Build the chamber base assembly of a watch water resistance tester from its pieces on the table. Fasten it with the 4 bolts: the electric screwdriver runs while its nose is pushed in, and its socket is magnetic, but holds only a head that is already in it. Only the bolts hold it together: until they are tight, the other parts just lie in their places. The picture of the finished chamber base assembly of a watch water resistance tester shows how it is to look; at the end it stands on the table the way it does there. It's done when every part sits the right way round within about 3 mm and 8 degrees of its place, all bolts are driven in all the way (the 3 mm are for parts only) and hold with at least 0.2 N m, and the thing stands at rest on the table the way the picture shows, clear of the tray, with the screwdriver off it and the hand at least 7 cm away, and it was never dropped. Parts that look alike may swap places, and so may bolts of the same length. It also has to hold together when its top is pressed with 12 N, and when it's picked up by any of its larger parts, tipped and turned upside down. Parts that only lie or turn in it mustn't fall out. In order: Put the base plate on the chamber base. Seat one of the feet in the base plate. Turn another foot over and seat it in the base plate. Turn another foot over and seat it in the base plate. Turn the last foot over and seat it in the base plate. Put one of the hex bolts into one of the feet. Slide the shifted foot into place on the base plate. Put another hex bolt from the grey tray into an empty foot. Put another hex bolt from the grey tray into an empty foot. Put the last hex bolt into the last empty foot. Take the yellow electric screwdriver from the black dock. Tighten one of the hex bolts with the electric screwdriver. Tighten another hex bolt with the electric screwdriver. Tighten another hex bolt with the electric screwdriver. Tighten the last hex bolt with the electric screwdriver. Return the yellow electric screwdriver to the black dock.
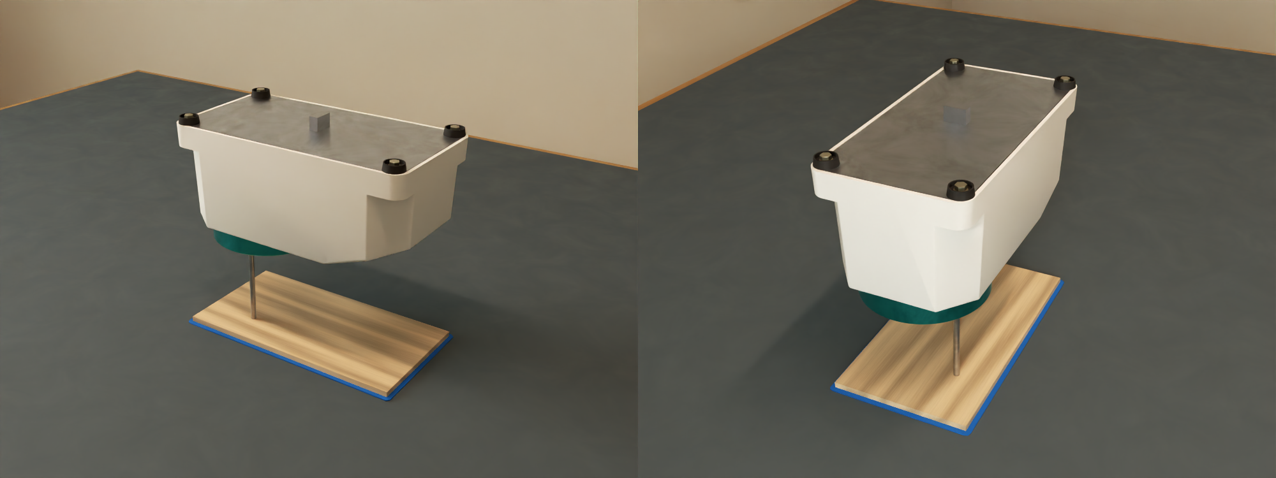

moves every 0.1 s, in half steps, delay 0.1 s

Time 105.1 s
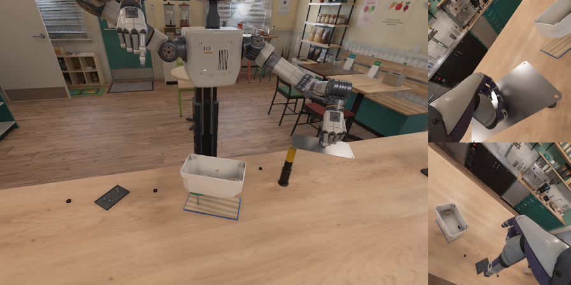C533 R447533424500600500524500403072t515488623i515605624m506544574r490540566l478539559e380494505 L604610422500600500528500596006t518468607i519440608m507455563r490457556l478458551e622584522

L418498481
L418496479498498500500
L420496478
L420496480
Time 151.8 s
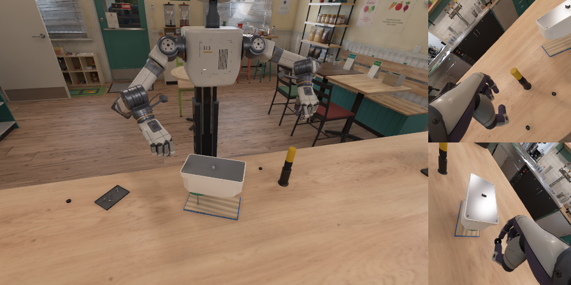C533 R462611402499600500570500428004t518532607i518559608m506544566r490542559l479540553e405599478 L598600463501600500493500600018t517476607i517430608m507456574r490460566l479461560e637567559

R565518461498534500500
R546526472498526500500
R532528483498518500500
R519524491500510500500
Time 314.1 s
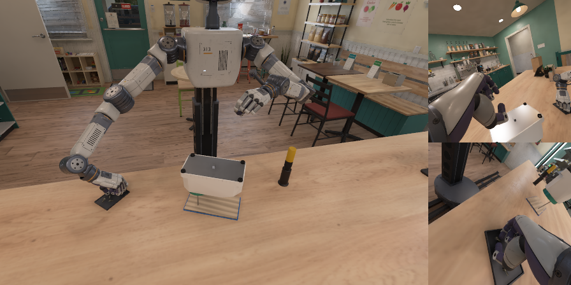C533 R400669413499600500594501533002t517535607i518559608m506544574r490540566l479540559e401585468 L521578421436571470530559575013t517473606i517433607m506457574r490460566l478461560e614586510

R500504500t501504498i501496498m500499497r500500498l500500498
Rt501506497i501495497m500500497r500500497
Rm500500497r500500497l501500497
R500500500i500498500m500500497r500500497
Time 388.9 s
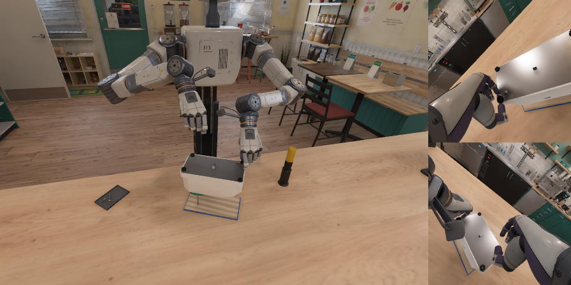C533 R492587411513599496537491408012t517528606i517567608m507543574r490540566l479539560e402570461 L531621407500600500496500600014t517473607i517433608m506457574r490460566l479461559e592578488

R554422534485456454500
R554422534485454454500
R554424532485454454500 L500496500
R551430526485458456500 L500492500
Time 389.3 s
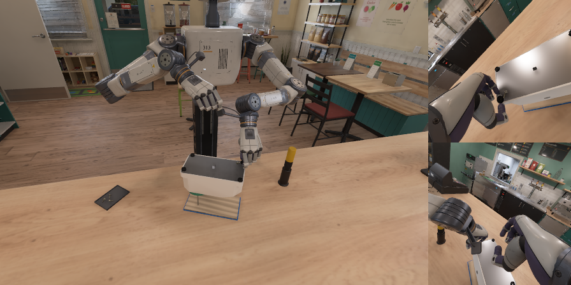C533 R506569419548588495559463428012t517528606i517567608m507543574r490540566l479539560e398573464 L531621407500600500496500600014t517473607i517433608m506457574r490460566l479461559e592578488

R542440522488466463500 L500488500500498500500
R533452519491474471500 L498486498500492500500t501496500i501505500
R525468514493480481500 L492486499500484500500
R515482508496488486500 L490486500500478500500t500496500
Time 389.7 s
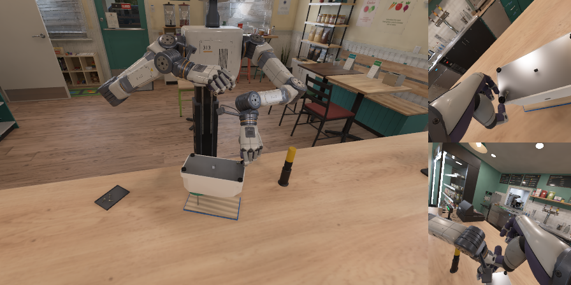C533 R515557424568574502563444446012t517528606i517567608m507543574r490540566l479539560e401576464 L531618407500600500492500600011t517471607i518435608m506457574r490460566l479461559e591577487

R507492503 L490488500500476500500t500501499
L490492500500478500500t500499499i500503499m500500499r500500498l500499499
L492496499500482500500t500499499m500500497r500500497l501500497
R500500500 L494500499500486500500t500498499i500503498m500500497l501500497
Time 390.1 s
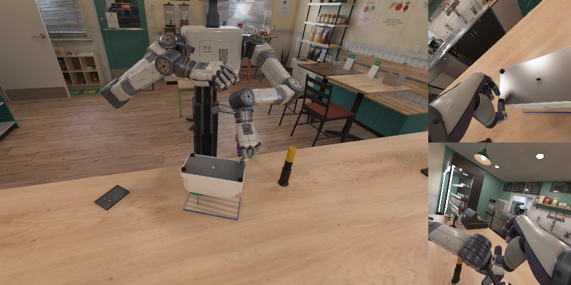C533 R516555425571571503562440449012t517528606i517567608m507543574r490540566l479539560e402577464 L528616407500600500476500597007t518470606i518439608m507457573r490460565l479461559e586577484

Lt500499501i500498501m500500502r500500502l500500502
Lt500500501m500500502r500500502l500500502
Lm500500502
Lm500500501l500500501
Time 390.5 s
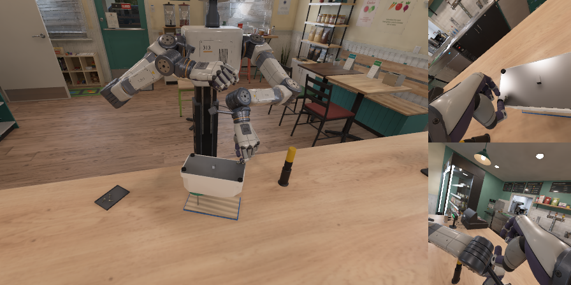C533 R516555425571571503562440449012t517528606i517567608m507543574r490540566l479539560e402576464 L528616407500600500471500596006t518468606i518438608m507457573r491460565l479461559e585578484

hold
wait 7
L498504500
L498508500
L498510502502500500500
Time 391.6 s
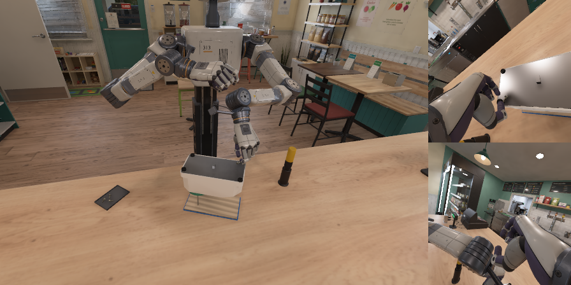C533 R516555425571571503562441449012t517528606i517567608m507543574r490540566l479539560e402576464 L528617407500600500471500596006t518468606i518438608m507457574r491460566l479461560e585578484

L500510500
L500512500
L500512500
L500510500
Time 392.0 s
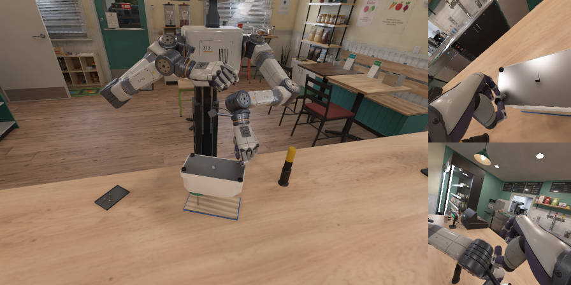C533 R516555425571571503562441449012t517528606i517567608m507543574r490540566l479539560e402576464 L528619407500600501471499596006t518468606i518438608m507457574r491460566l479461560e585579484

L500508500
L500508500
L500506500
L500506500
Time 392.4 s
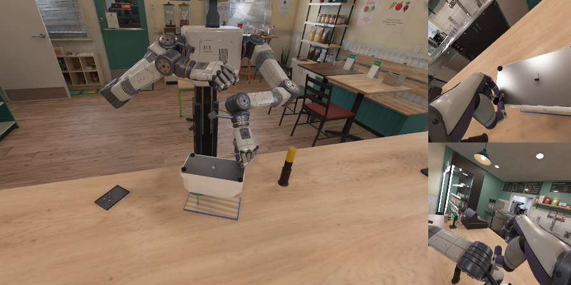C533 R516555425571571503562441449012t517528606i517567608m507543574r490540566l479539560e402576464 L528621407500600501471499596006t518468606i518438608m507457574r491460566l479461560e585580485

L500506500
L500506500i499500500
L500500500
hold
hold
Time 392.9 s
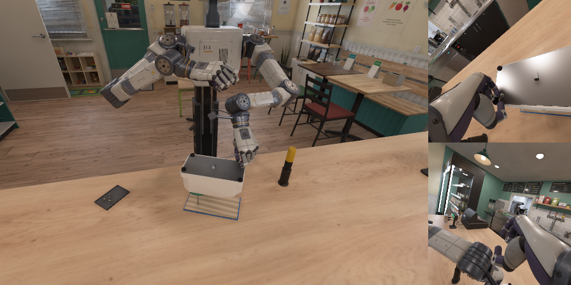C533 R516555425571571503562440449012t517528606i517567608m507543574r490540566l479539560e402576464 L528621407500600501471499596006t518468606i518438608m507457574r491460566l479461560e585580485

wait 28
Lt500499500i500501500
Lt500496499i500503499m500500499r500500499l500500499
Lt500494498i501506498m500500497r500500497l500500497
Lt500494497i501506497m500500497l501500497
L500502500i501504498m500500497r500500497
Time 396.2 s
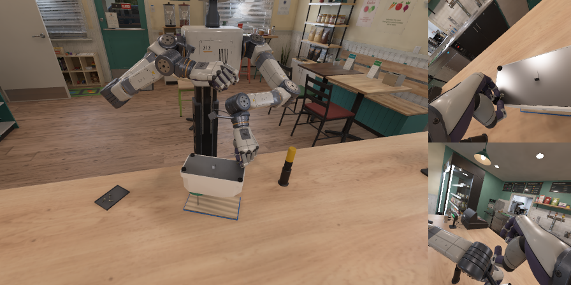C533 R517555425571571503562441449012t517528606i517567608m507543574r490540566l479539560e402576464 L528621407500600501471499596000t518464605i519442606m507457572r491460564l479461558e585580485

L500504500t500497499m500500497r499500497l501499497
Lt500499501i500500501m500500497
L498502500t500498500i500502500m500500497r500500497l500500498
L498502500i500503500m500500497r500499497l500500498
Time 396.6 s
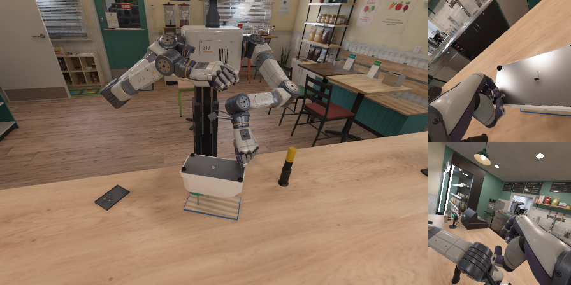C533 R517555425571571503562441449012t517528606i517567608m507543574r490540566l479539560e402576464 L528622407500600501471499596000t518461604i519445605m507457569r490460561l479460555e585580485

L500504500m500500497l500500498
Lt500498500i500502501m500500497r500499498l500499498
Lt500499500i500500501m500499498r500499499
Lt500497499i500502500r500498499
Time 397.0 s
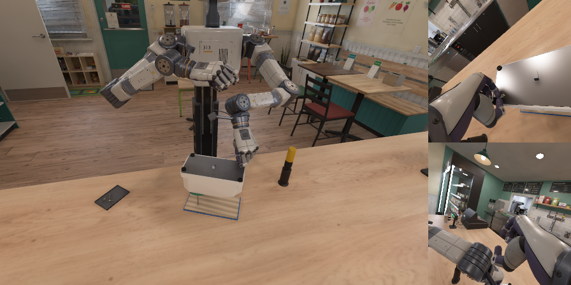C533 R516555425571571503562440449012t517528606i517567608m507543574r490540566l479539560e402576464 L528622407500600500471500596000t518461605i519446606m507457565r490459558l479460552e584580485

Lt501496498i501503499l500499499
Lt501495498m500499499
hold
Li500504499r499500499
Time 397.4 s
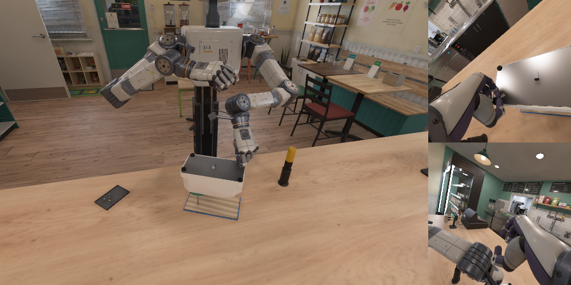C533 R517555425571571503562441449012t517528606i517567608m507543574r490540566l479539560e402576464 L528622407500600500471500596000t518460605i520446606m507455563r490457557l478459551e585580485

hold
hold
hold
hold
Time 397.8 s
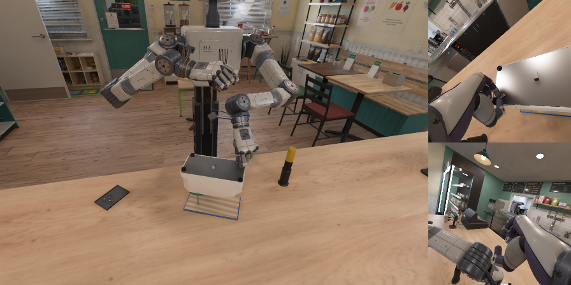C533 R516555425571571503562440449012t517528606i517567608m507543574r490540566l479539560e402576464 L528622407500600500471500596000t518460605i519446606m507455563r490457556l478459551e584580485

Lt500495497e453582534
hold
hold
R498498498 L502502500t500496498
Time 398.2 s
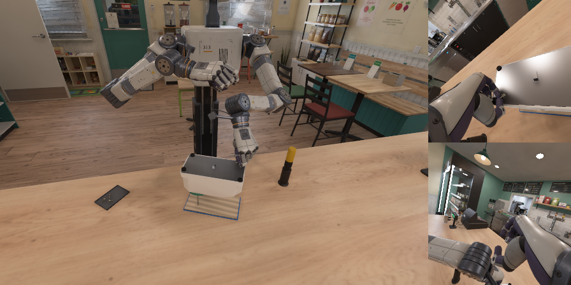C533 R516555425571571503562440449012t517528606i517567608m507543574r490540566l479539560e402576464 L527621407500600501472499596000t518460605i519446607m507455563r490457556l478459551e578590489

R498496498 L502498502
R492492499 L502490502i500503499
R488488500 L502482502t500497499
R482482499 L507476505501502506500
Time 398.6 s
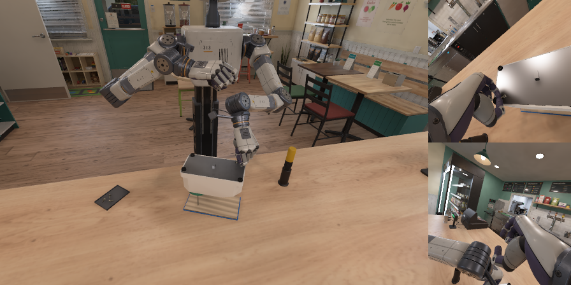C533 R515554425570571504562441449012t517528606i517567608m507543574r490540566l479539560e401576464 L528620407500600501471499596000t517460605i519446607m507455563r490457556l478459551e579590489

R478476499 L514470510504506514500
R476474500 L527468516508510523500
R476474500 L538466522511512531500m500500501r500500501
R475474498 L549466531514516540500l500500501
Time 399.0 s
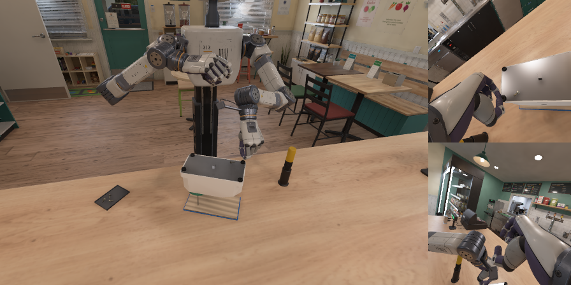C533 R510549425571571503562440449012t517528606i517567608m507543574r490540566l479539560e398573465 L531614410488599505477493597000t518459605i519447607m507455563r490457556l478459551e583589490

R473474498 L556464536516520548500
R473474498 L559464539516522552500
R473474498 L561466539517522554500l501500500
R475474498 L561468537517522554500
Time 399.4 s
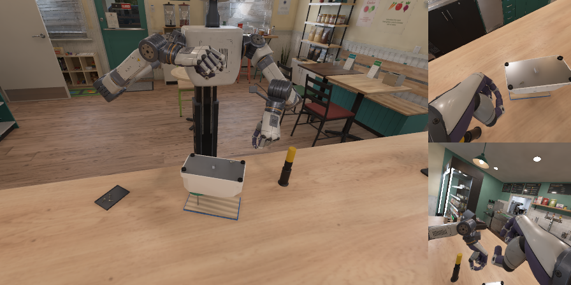C533 R504543424571571503562440449012t517528606i517567608m507543574r490540566l479539560e395570466 L543605420454586521499476597000t518459605i519447607m507455564r490457557l478459552e598592501

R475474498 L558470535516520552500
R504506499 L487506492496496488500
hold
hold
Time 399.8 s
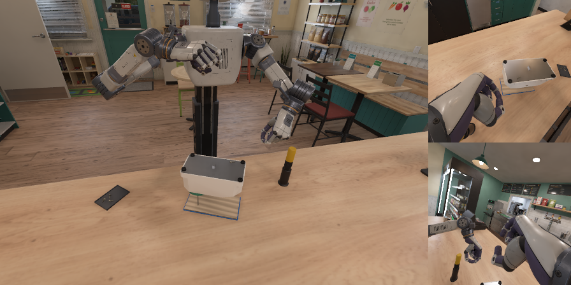C533 R504542425570571504563441449012t517528606i517567608m507543574r490540566l479539560e394569466 L545604421448582525504474596000t518459605i519447607m507455564r490457557l478459552e601592504

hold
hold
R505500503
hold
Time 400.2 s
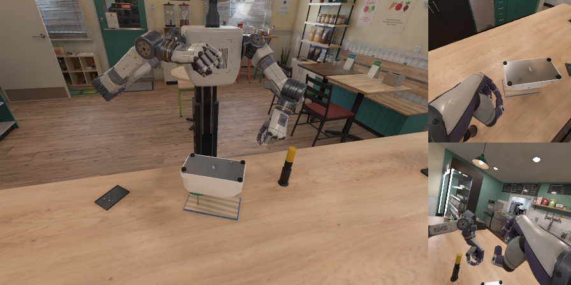C533 R503542424571571503562441449012t517528606i517567608m507543574r490540566l479539560e394570466 L544604421450583524503474597000t517459605i519447607m507455564r490457557l478459552e600592503

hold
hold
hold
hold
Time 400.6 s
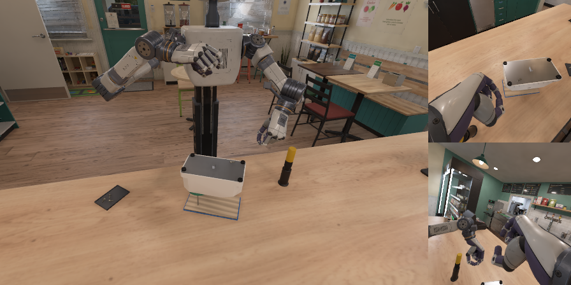C533 R503542424571571503562441449012t517528606i517567608m507543574r490540566l479539560e394570466 L544604421450583524503474597000t517459605i519447607m507455564r490457557l478459552e600592503

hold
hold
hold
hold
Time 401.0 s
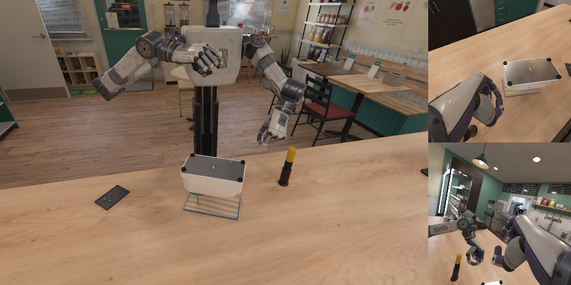C533 R503542424571571503562441449012t517528606i517567608m507543574r490540566l479539560e394570466 L544604421450583524503474597000t517459605i519447607m507455564r490457557l478459552e600592503

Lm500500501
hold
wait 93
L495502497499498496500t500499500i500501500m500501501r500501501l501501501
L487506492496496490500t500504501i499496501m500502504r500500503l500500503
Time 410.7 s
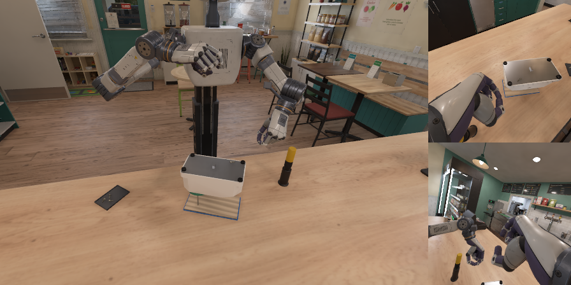C533 R503542424571571503562441449012t517528606i517567608m507543574r490540566l479539560e394570466 L544604420451584523502474597000t517459605i519447607m507456565r490458557l479459552e599592502

L472510486493494483500t500508502i499492501m500503506r500501504l500501503
L458514480492490473500t500509503i499492501m499500507r501503505l501502506
L443518475488486463500t500506500r500502504l501502505
L430524468485484456500m500499504r500501503
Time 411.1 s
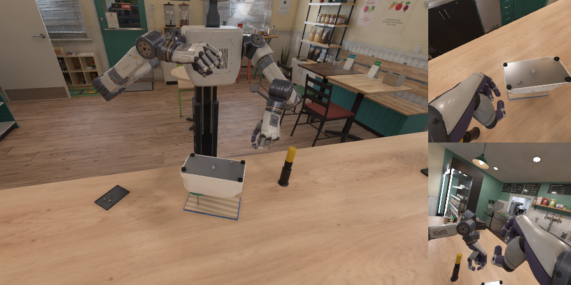C533 R504542424570571503562441449012t517528606i517567608m507543574r490540566l479539560e394570466 L538607417462591517493479598004t517467608i518439608m506457572r490460562l479461557e596591499

L430528466483484454500r500500502
L438528469483484458500r500500502
R506506499 L450526478486488466500
R514512500 L465522483492492477500
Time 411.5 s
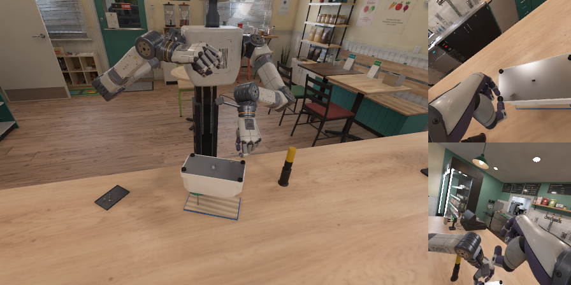C533 R504542424571571503562441449012t517528606i517567608m507543574r490540566l479539560e395570466 L525614409493600502477496597006t517468606i518438608m507457574r490460566l479461559e580589488

R527524502 L480518489496494486500
R537534502 L491512495
R541542502 L498508498498500498500
R541542502
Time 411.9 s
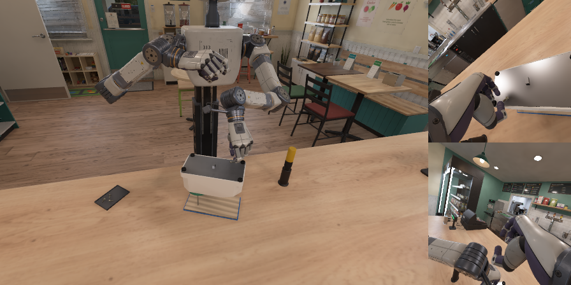C533 R510549424570571504562441449012t517528606i517567608m507543574r490540566l479539560e398573465 L522616408500600500475500597006t517468606i518438608m507457574r490460566l479461559e576588487

R535534501
R524526500
R514516500
hold
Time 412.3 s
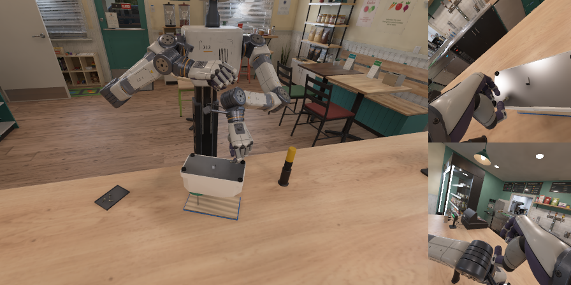C533 R516555425571571504562441449012t517528606i517567608m507543574r490540566l479539560e401577464 L522617408500600500475500597006t517468606i518438608m507457574r490460566l479461559e576589487

hold
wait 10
L500502500
L500506500
L500510500
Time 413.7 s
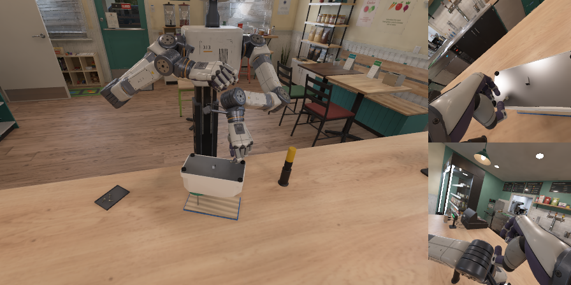C533 R516555425571571503562441449012t517528606i517567608m507543574r490540566l479539560e402577464 L522617408500600500475500597006t517468606i518438608m507457574r490460566l479461559e576589487

L500512500502500500500
L500512500
L500510500
L500508500
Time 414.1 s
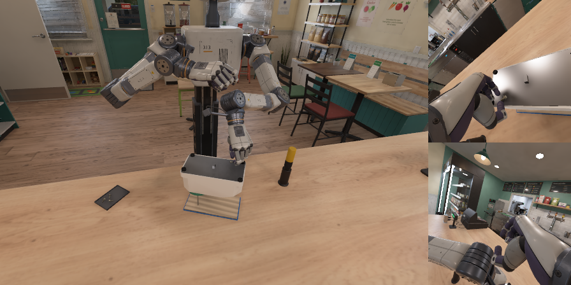C533 R516555425571571503562441449012t517528606i517567608m507543574r490540566l479539560e402577464 L522619408500600501475499597006t517468606i518438608m507457574r490460566l479461559e576589488

L500508500
L500508500
L500508500
L500506500
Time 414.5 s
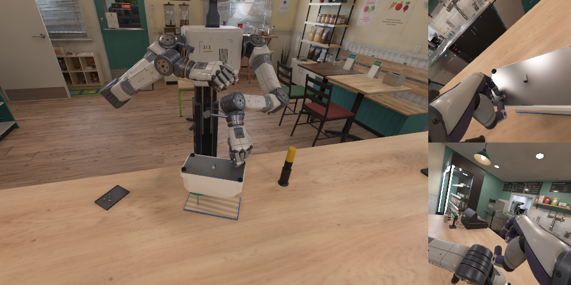C533 R516555425571571503562441449012t517528606i517567608m507543574r490540566l479539560e402577464 L522621408500600501475499597006t517468606i518438608m507457574r490460566l479461559e576590488

L500506500
L500506500
L500500500
hold
Li500499500
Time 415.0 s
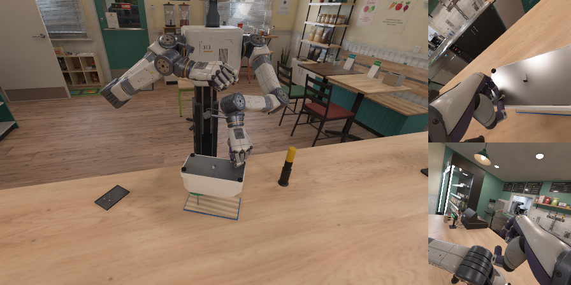C533 R516555425571571503562441449012t517528606i517567608m507543574r490540566l479539560e402577464 L522621408500600501475499597006t517468606i518438608m507457574r490460566l479461559e576590488

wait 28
Lt500498500i500501500
Lt500498499i500502499m500500499
Lt501495498i501504498m500500497r500499498l500500498
Lt501495498i501505498r500500497
Lm500500497r500500497l501500497
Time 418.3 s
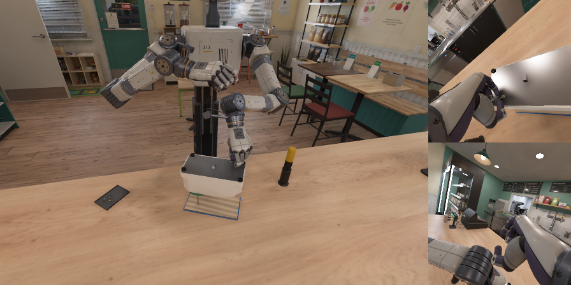C533 R516555425571571503562441449012t517528606i517567608m507543574r490540566l479539560e402577464 L522621408500600501475499597000t518464604i519441606m507457572r490460564l479461558e576590488

Lt500497499i500503499m500500497r500500497
L500502500t500499500i500501500m500500497r500500497l501499497
Lt500498500i500502500m500500497r500500497
L500502500t500498500i500503500m500500497r500500497l500500498
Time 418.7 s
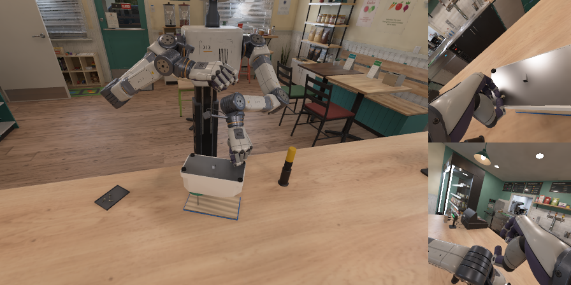C533 R516555425571571503562441449012t517528606i517567608m507543574r490540566l479539560e402577464 L522621408500600501475499597000t518461604i519444605m507457569r490460561l480461555e576590488

L500502500t500497500m500500497r500499497l500500498
L500504500t500497499i500503499m500500497
Lr500499498l500499498
Lt500496498m500499498
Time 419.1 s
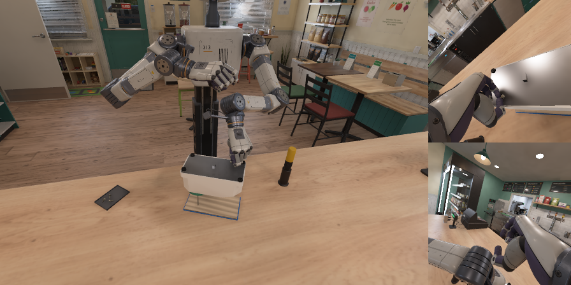C533 R516555425571571503562440449012t517528606i517567608m507543574r490540566l479539560e402577464 L522622408500600500475500597000t518461605i519445606m507457565r490459557l479460552e576590488

Li500503499r500499499l500499499
Lm500499499
L500504500m500499499r499499499l500499499
Lr499499499
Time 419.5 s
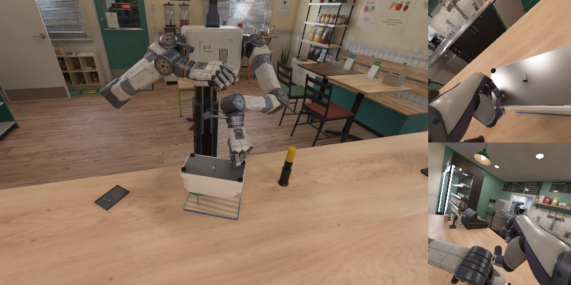C533 R516555425571571503562441449012t517528606i517567608m507543574r490540566l479539560e402577464 L522622408500600500475500597000t518460605i519445606m507455563r490458556l479459551e576590488

hold
Lr500499500
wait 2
Le446556529
hold
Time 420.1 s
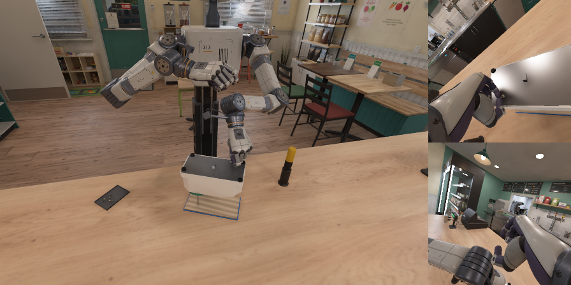C533 R516555425571571503562441449012t517528606i517567608m507543574r490540566l479539560e402577464 L522621407500600500475500597000t518460605i519445606m507455563r490457556l478458551e576590488

Lt501496498i501504499
L502502500t500497499i500503500
R498498498 L502498500
R494494499 L500492500
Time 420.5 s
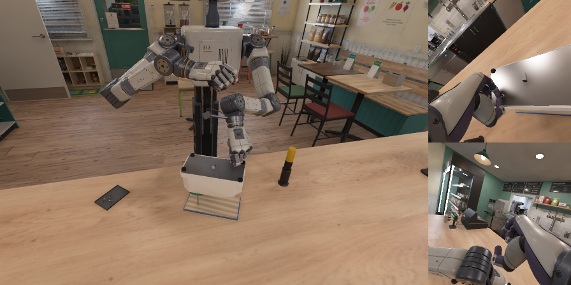C533 R516555425571571504562441449012t517528606i517567608m507543574r490540566l479539560e401577464 L522621408500600501475499597000t518460605i519445607m507455563r490457556l478458551e569597492

R488488498 L500484502
R484482499 L505478503502500502500
R480478499 L513472506503504508500t501497499l500500501
R478476499 L526468512507506517500m500500501
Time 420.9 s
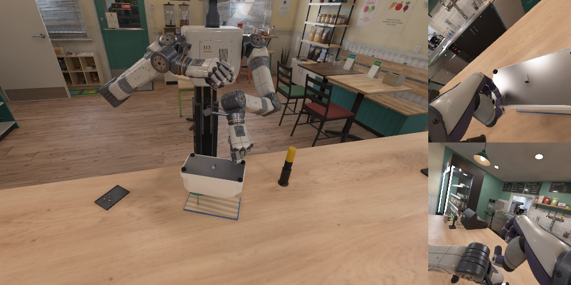C533 R513552424571571503562440449012t517528606i517567608m507543574r490540566l479539560e400575464 L523618408499600502475498597000t518460605i519446607m507455563r490457556l478458551e569597491

R476474500 L540466520508510527500
R475474498 L551466526512514537500e572494521
R475474498 L562466531515518546500r500500501e595484526
R473474498 L570464535518518552500
